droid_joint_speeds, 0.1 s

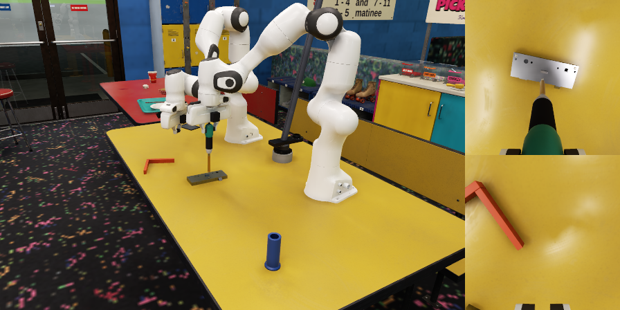R joints 16 -2 0 153 1 29 70, 461 -240 151, 0 1 -100, -80 -60 0, 12. L joints 13 -6 27 140 4 44 -43, 425 51 240, 1 -2 -100, -98 -18 -1, 34. Camera 1016 1326 711, -45 -81 -39, -88 48 1

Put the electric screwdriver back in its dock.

[0.00, 0.00, 0.00, 0.00, 0.00, 0.00, 0.00, 0.85, 0.00, 0.00, 0.00, 0.00, 0.00, 0.00, 0.00, 1.00]
